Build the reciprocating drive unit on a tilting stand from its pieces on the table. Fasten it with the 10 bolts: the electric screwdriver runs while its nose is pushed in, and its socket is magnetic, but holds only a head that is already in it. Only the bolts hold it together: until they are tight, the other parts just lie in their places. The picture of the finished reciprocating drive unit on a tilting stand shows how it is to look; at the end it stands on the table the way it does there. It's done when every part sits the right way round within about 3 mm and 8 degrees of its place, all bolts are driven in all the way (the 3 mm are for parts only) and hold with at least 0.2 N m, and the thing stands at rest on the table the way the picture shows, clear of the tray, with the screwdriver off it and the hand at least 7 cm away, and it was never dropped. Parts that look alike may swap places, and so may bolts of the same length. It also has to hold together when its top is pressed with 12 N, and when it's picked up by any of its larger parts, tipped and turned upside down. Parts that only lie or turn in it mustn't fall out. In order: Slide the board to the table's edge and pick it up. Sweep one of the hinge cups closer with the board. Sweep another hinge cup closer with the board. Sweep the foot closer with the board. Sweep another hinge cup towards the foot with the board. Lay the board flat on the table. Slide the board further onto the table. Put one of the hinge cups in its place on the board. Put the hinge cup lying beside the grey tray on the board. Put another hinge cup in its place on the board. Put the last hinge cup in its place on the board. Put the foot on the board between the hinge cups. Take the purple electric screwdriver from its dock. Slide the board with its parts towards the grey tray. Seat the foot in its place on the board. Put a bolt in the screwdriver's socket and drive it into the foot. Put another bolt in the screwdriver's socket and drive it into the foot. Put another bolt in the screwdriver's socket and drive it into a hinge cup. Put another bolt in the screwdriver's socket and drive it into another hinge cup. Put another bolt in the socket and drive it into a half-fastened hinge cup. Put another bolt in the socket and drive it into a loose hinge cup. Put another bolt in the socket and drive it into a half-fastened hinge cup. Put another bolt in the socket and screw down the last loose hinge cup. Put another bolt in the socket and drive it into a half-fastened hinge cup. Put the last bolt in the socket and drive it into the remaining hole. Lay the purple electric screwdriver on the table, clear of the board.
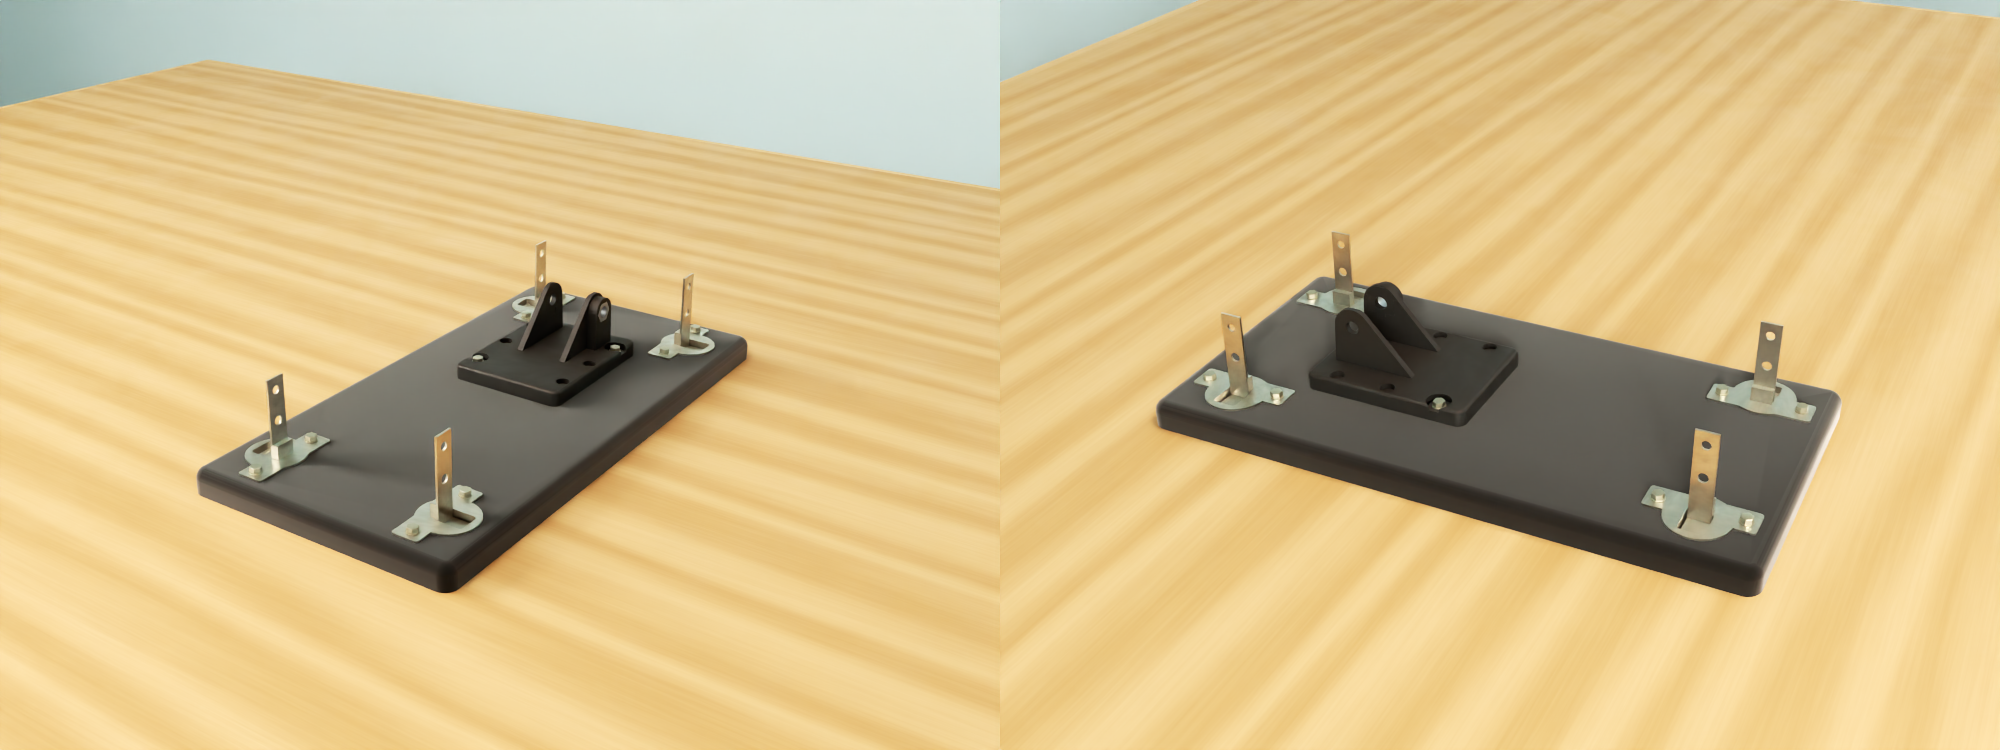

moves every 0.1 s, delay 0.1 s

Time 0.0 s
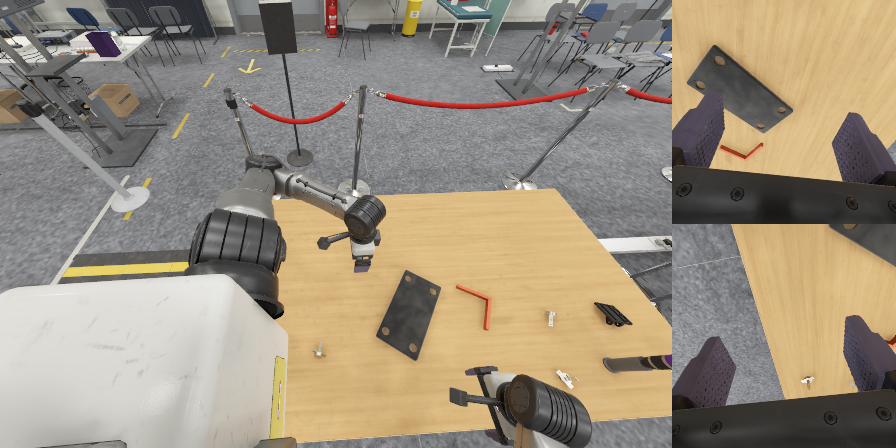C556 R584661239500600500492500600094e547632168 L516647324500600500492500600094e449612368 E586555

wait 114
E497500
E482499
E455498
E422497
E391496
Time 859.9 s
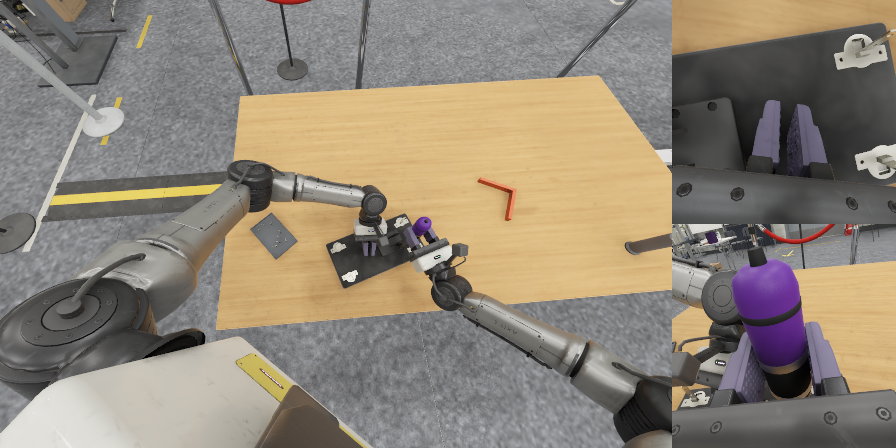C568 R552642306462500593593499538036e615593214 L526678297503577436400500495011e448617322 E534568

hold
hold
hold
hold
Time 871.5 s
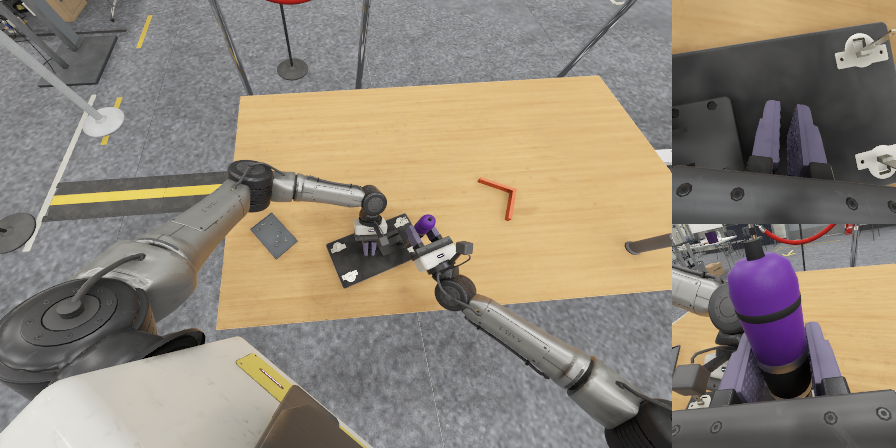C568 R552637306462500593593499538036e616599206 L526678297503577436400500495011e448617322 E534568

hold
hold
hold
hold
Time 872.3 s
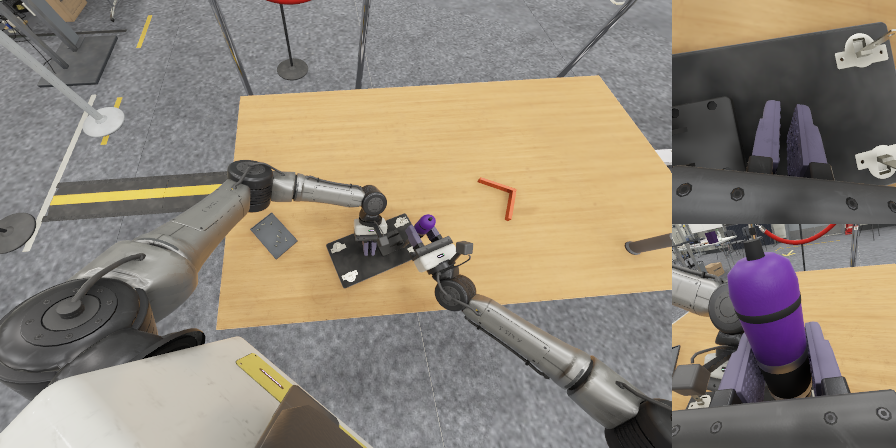C568 R552637306462500593593499538036e616599206 L526678297503577436400500495011e448617322 E534568

hold
hold
hold
hold
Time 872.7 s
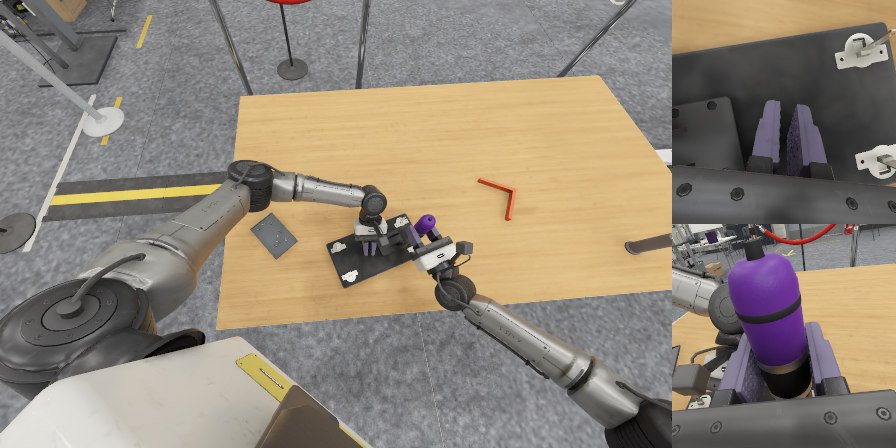C568 R552637306462500593593499538036e616599206 L526678297503577436400500495011e448617322 E534568

hold
hold
hold
hold
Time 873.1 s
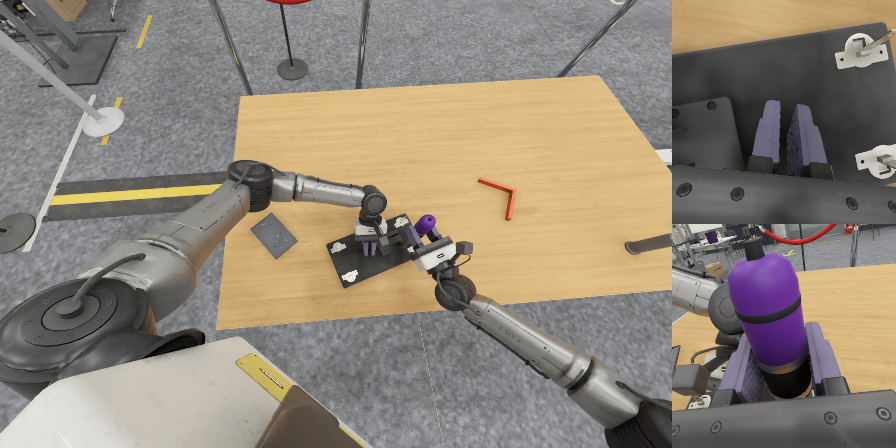C568 R552637306462500593593499538036e616599206 L526678297503577436400500495011e448617322 E534568

hold
hold
hold
hold
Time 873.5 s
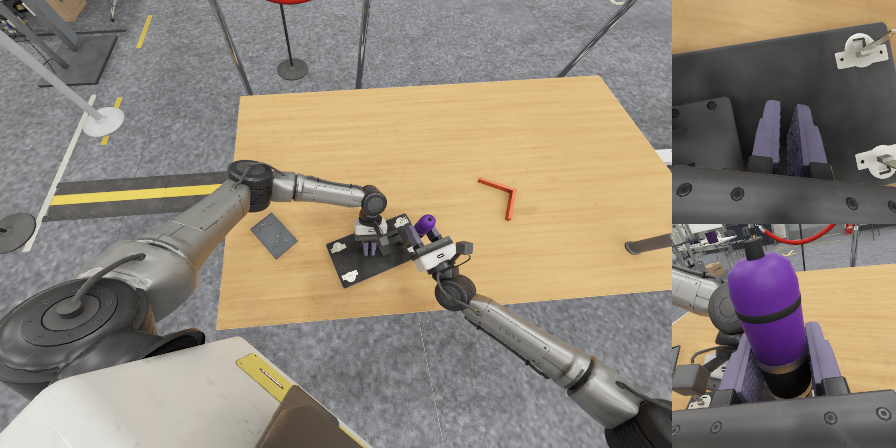C568 R552637306462500593593499538036e616599206 L526678297503577436400500495011e448617322 E534568

hold
hold
hold
hold
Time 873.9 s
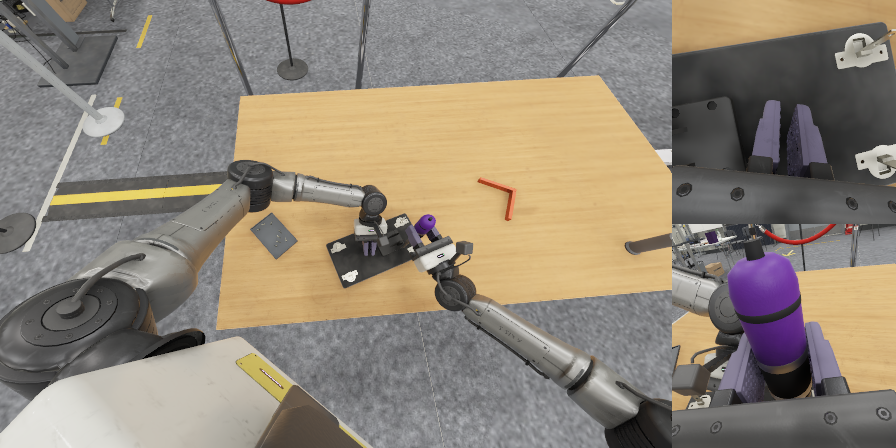C568 R552637306462500593593499538036e616599206 L526678297503577436400500495011e448617322 E534568

hold
hold
hold
hold
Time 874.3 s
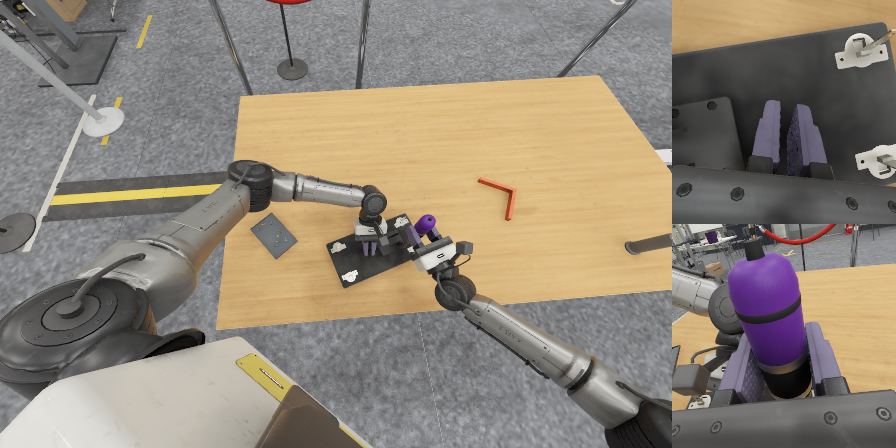C568 R552637306462500593593499538036e616599206 L526678297503577436400500495011e448617322 E534568

hold
hold
hold
hold
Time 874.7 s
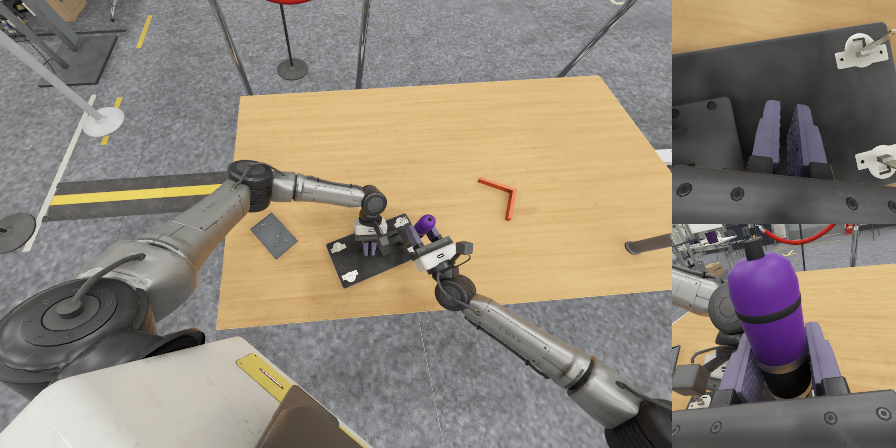C568 R552637306462500593593499538036e616599206 L526678297503577436400500495011e448617322 E534568

hold
hold
hold
hold
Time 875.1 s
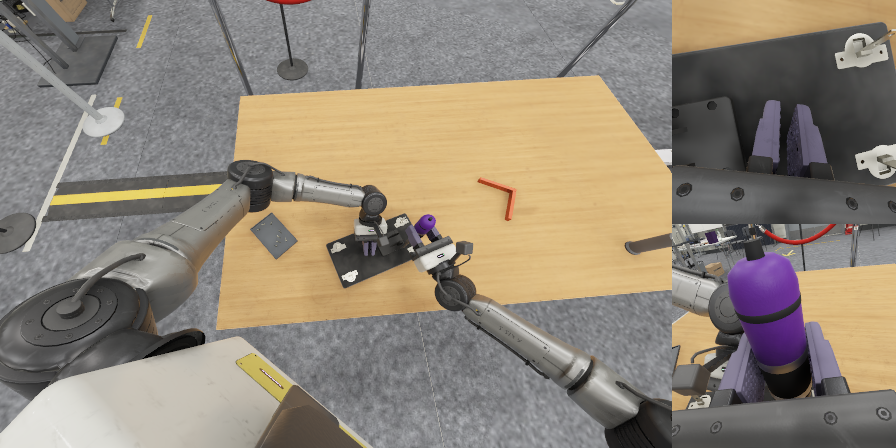C568 R552637306462500593593499538036e616599206 L526678297503577436400500495011e448617322 E534568

hold
hold
hold
hold
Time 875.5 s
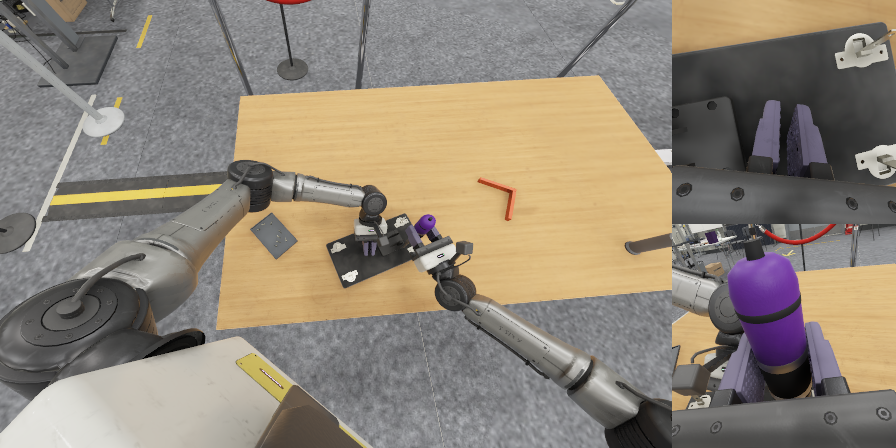C568 R552637306462500593593499538036e616599206 L526678297503577436400500495011e448617322 E534568

hold
hold
hold
hold
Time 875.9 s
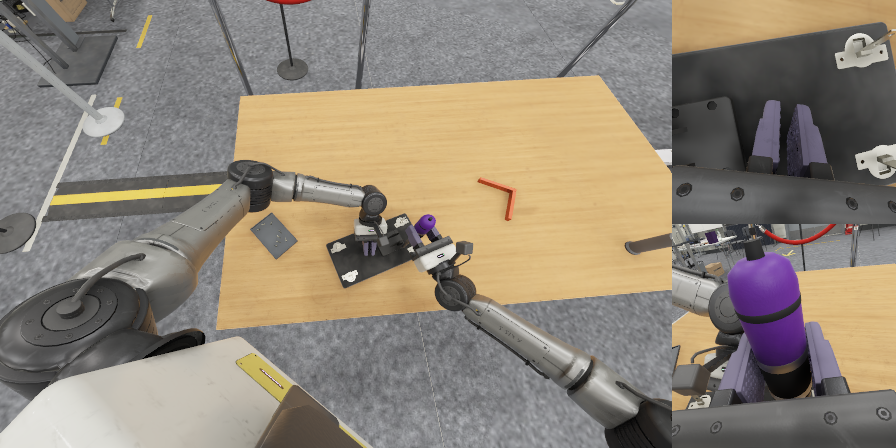C568 R552637306462500593593499538036e616599206 L526678297503577436400500495011e448617322 E534568

hold
hold
hold
hold
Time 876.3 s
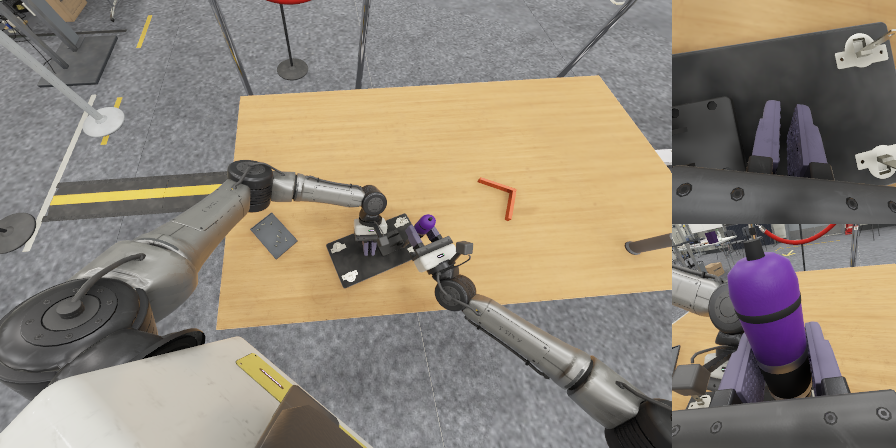C568 R552637306462500593593499538036e616599206 L526678297503577436400500495011e448617322 E534568

hold
hold
hold
hold
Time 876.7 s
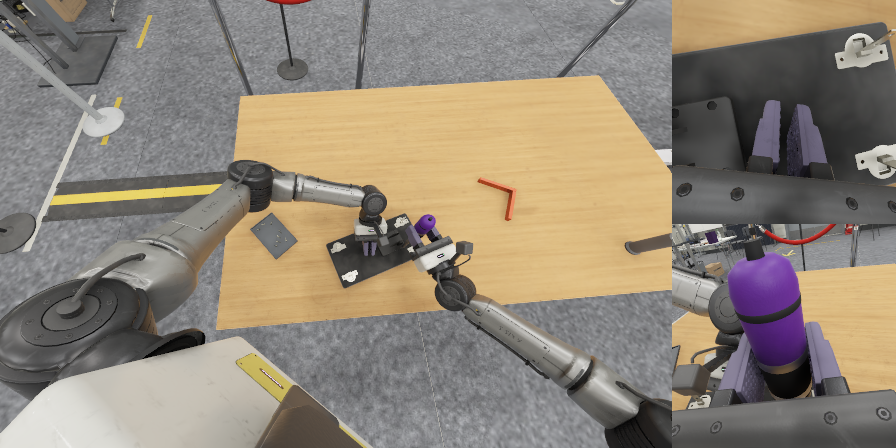C568 R552637306462500593593499538036e616599206 L526678297503577436400500495011e448617322 E534568

hold
hold
hold
hold
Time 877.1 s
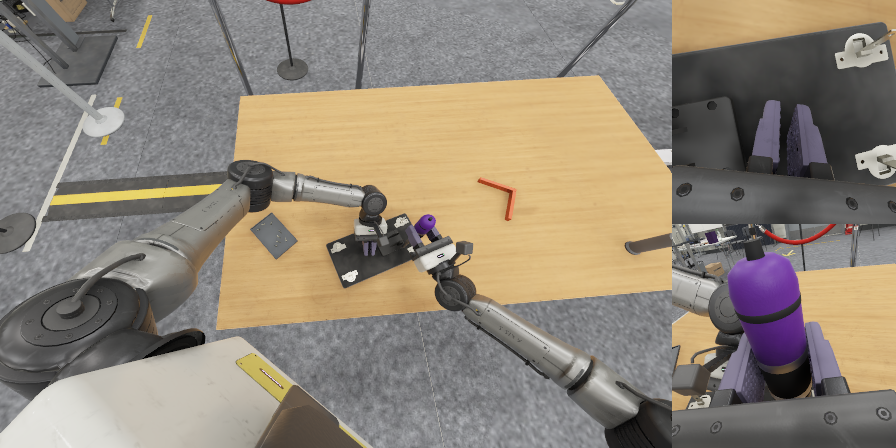C568 R552637306462500593593499538036e616599206 L526678297503577436400500495011e448617322 E534568

hold
hold
hold
hold
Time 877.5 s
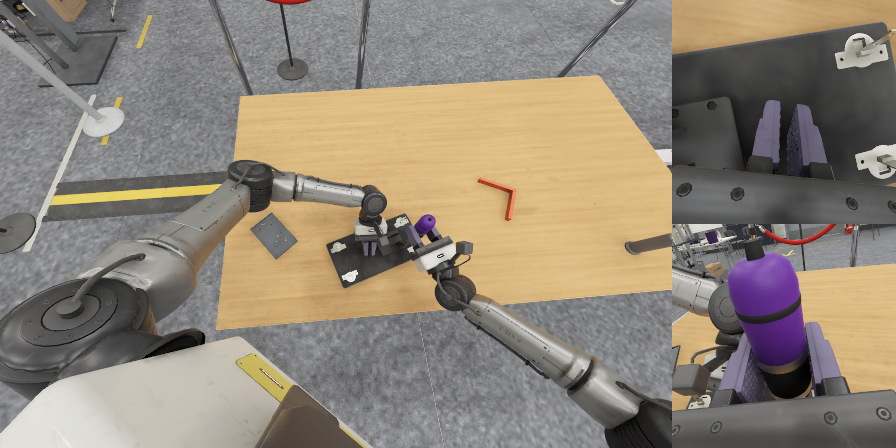C568 R552637306462500593593499538036e616599206 L526678297503577436400500495011e448617322 E534568

hold
hold
hold
hold
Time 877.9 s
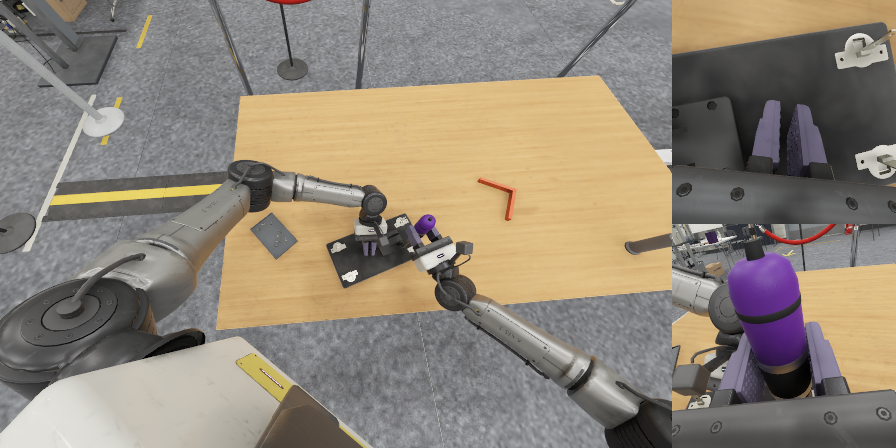C568 R552637306462500593593499538036e616599206 L526678297503577436400500495011e448617322 E534568

hold
hold
hold
hold
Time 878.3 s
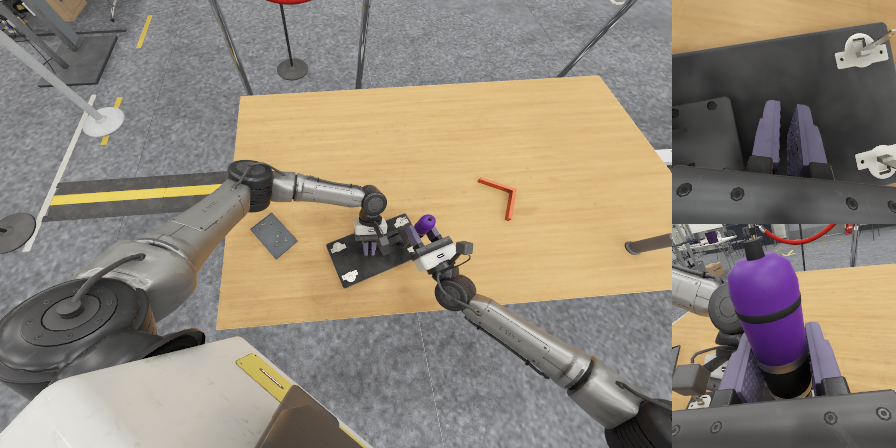C568 R552637306462500593593499538036e616599206 L526678297503577436400500495011e448617322 E534568

hold
hold
hold
hold
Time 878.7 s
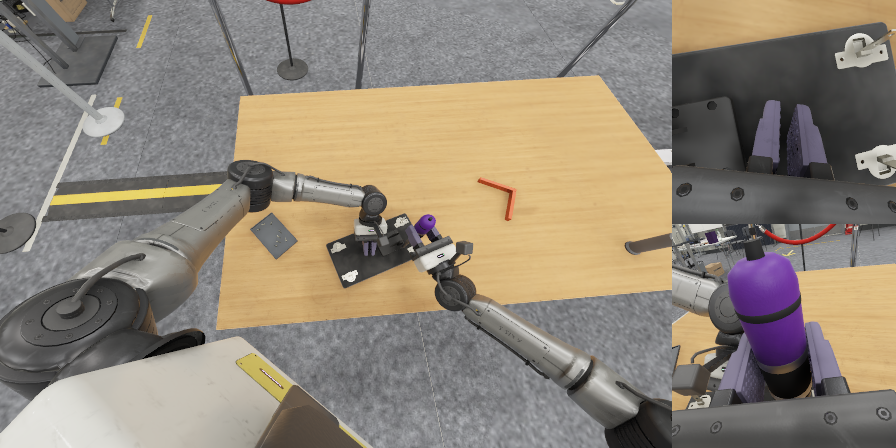C568 R552637306462500593593499538036e616599206 L526678297503577436400500495011e448617322 E534568

hold
hold
hold
hold
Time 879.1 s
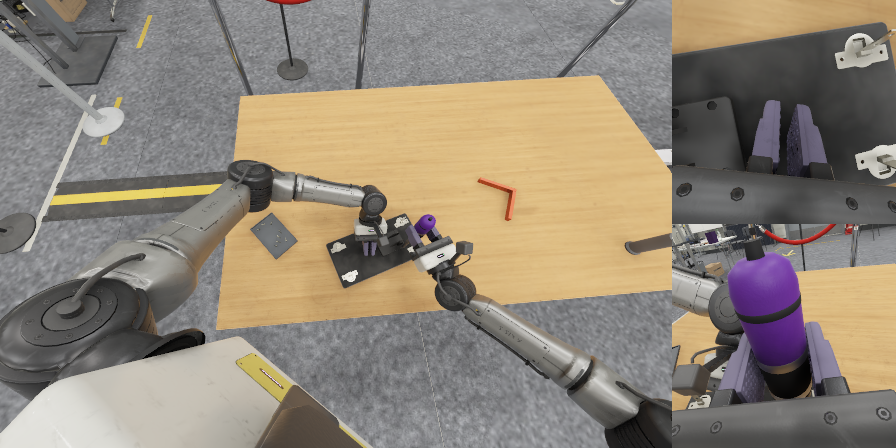C568 R552637306462500593593499538036e616599206 L526678297503577436400500495011e448617322 E534568

hold
hold
hold
hold
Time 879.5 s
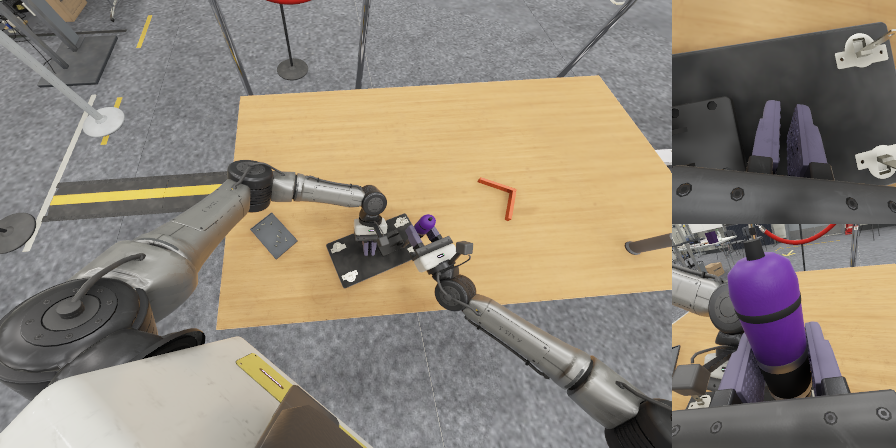C568 R552637306462500593593499538036e616599206 L526678297503577436400500495011e448617322 E534568

hold
hold
hold
hold
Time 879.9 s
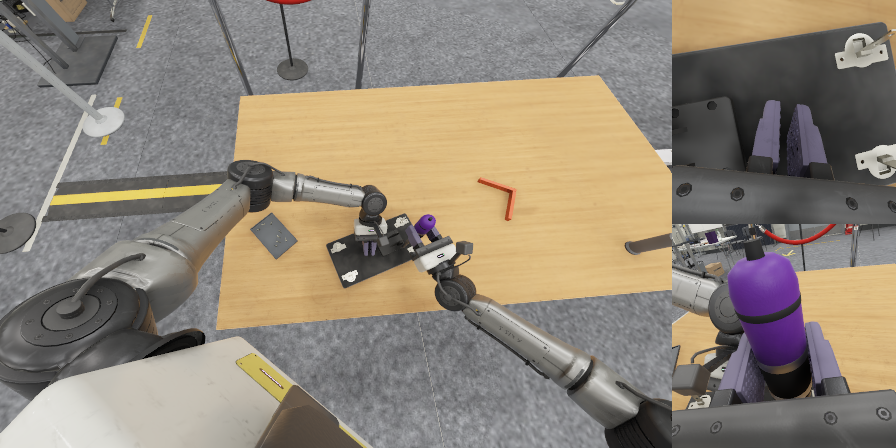C568 R552637306462500593593499538036e616599206 L526678297503577436400500495011e448617322 E534568

hold
hold
hold
hold
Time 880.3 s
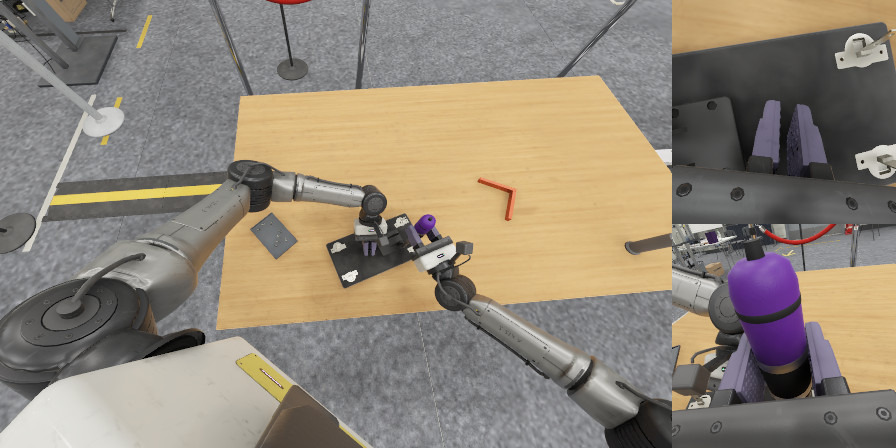C568 R552637306462500593593499538036e616599206 L526678297503577436400500495011e448617322 E534568

hold
hold
hold
hold
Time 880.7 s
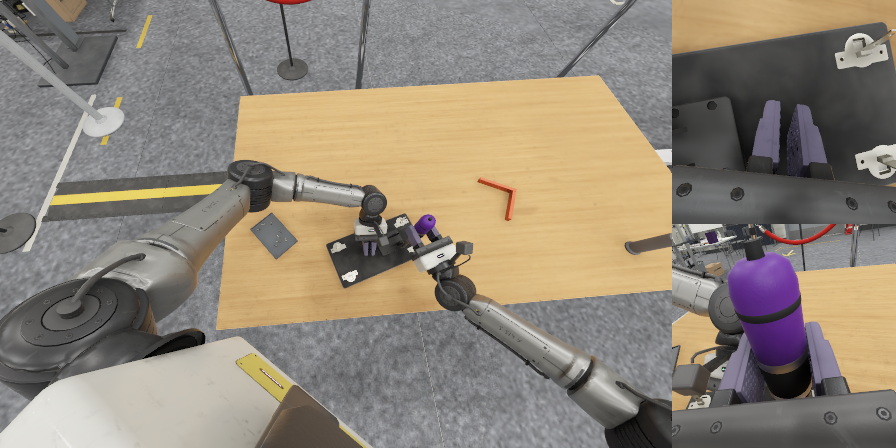C568 R552637306462500593593499538036e616599206 L526678297503577436400500495011e448617322 E534568

hold
R499501501
R498502502
hold
